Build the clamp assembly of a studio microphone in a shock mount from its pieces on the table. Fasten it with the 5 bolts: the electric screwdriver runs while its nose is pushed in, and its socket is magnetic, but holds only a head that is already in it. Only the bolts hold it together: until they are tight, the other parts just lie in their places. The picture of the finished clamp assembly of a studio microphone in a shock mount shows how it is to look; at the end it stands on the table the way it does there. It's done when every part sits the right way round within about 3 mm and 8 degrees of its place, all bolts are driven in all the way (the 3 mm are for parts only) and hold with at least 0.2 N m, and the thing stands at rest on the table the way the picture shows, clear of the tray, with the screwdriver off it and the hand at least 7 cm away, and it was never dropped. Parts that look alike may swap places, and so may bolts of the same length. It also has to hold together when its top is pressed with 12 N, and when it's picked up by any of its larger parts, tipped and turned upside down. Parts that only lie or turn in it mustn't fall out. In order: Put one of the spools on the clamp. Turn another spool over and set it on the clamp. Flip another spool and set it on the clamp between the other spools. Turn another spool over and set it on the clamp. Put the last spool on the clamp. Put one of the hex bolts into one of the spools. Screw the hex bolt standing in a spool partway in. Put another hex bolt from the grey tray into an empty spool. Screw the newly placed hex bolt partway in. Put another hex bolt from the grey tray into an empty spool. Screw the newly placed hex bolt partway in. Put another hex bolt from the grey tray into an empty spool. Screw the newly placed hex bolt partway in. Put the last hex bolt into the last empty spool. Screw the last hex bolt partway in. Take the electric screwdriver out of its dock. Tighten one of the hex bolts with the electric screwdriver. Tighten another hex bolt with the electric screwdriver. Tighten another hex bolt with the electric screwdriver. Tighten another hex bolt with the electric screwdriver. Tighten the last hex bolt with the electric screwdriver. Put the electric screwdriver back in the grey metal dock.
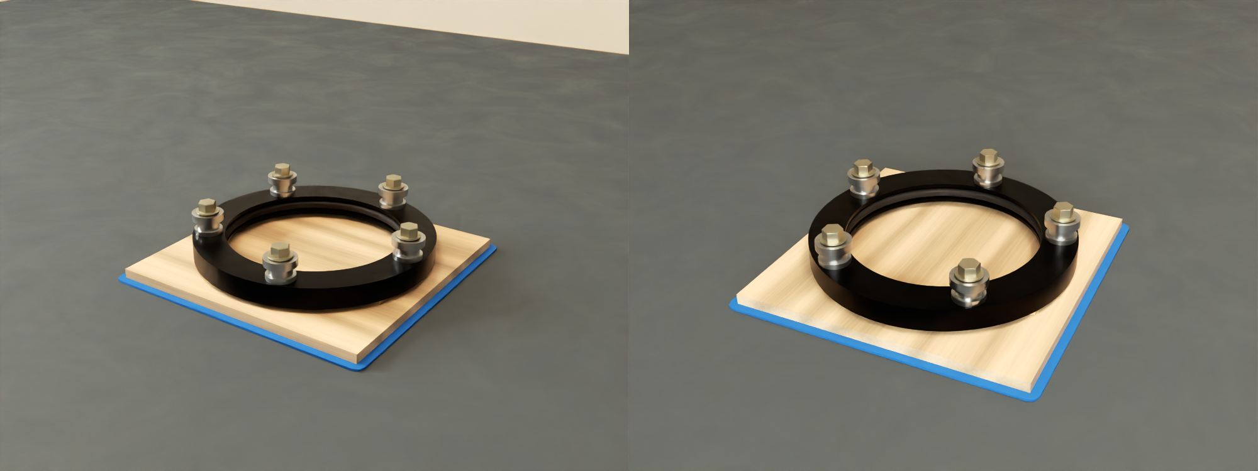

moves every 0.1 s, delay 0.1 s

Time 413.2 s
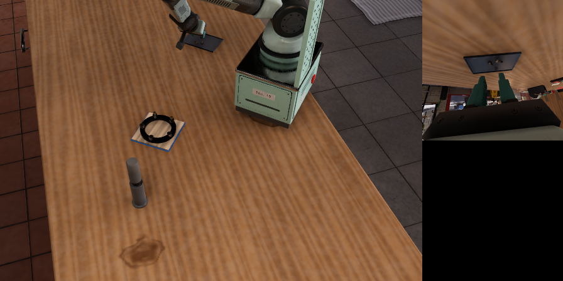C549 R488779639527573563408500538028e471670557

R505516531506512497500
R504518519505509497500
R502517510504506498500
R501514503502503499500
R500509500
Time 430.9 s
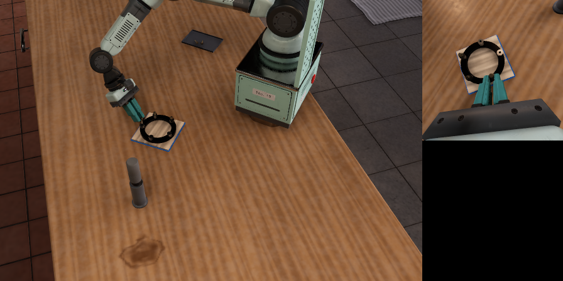C549 R439784519545584471446500416011e469688573

R500502498
hold
R500502500
hold
R500502500
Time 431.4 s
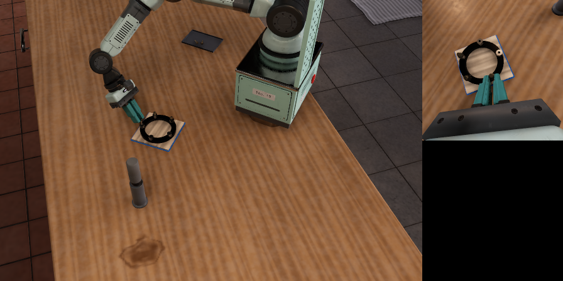C549 R439784518545584471446499416011e469689573

hold
R500502500
R500502500
R501504500
R500504500
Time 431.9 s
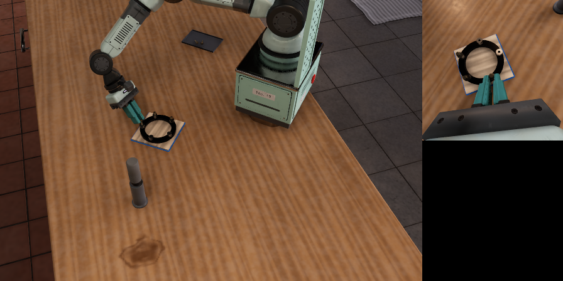C549 R439785518545584471446499416011e469690573

R500505500
R500505500
R500505500
R500504500500500500514
R500502500500500500507
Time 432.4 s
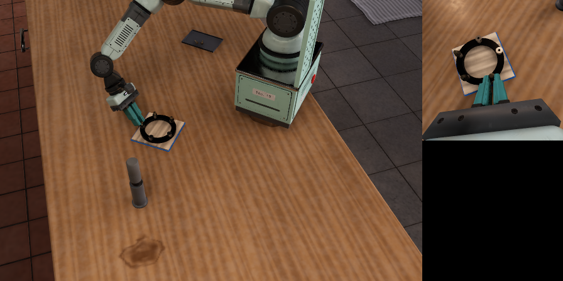C549 R439788518545584471446499416011e468691572

hold
hold
hold
hold
hold
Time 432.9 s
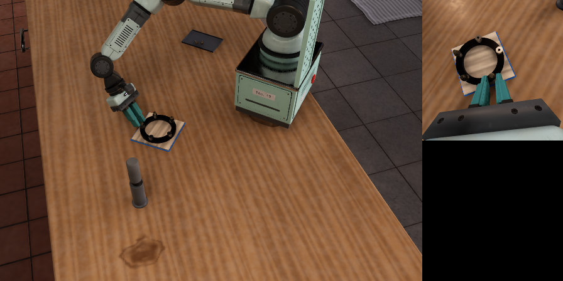C549 R439788518545584471446499416018e468692572

hold
hold
hold
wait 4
Re498478468
hold
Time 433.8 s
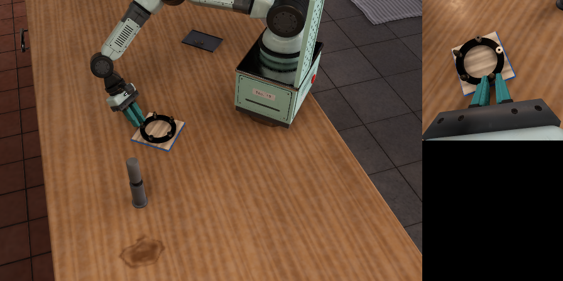C549 R440789518546584471447500416018e468689568

hold
hold
hold
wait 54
Re500499497
Re500494488
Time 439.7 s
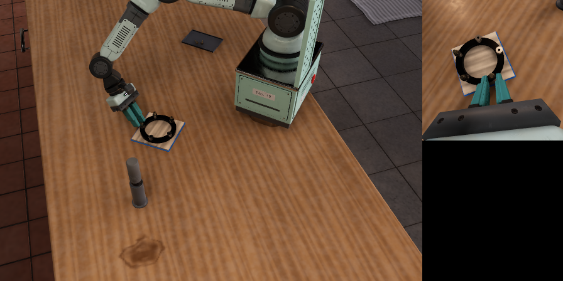C549 R439788518545584470446499416018e468686564

Re500491480
R500500499e500491477
Re500492476
R500500500e501493476
Re501495475
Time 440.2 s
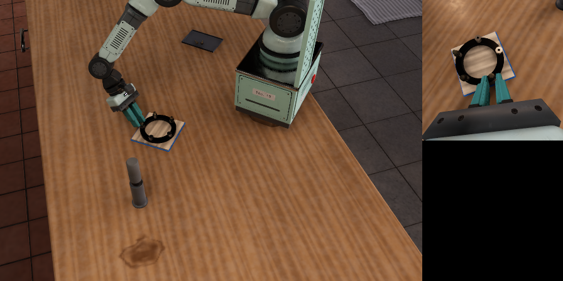C549 R439788518545584470446499416018e468681553

Re501497480
hold
hold
hold
hold
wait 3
